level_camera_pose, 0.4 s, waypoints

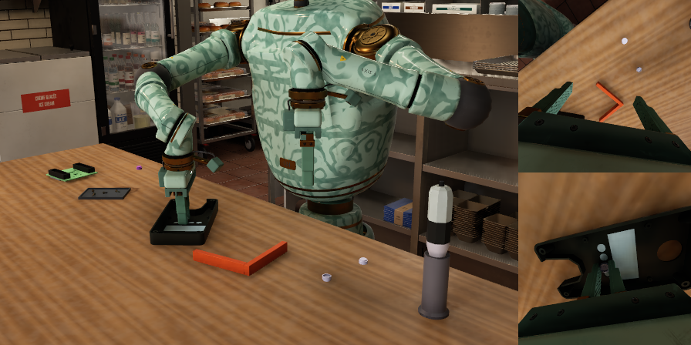R -177 489 1329, 1 99 12, -8 12 -99, 15. L 85 334 1147, 0 100 0, -7 0 -100, 110. Base. Camera 1266, -1 28 96, 100 2 0
R456622582501599512492512401015 L521583537500600500493500400110 B500500500

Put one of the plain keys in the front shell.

R456623582500600501492501400000 L521584537500600500493500400110
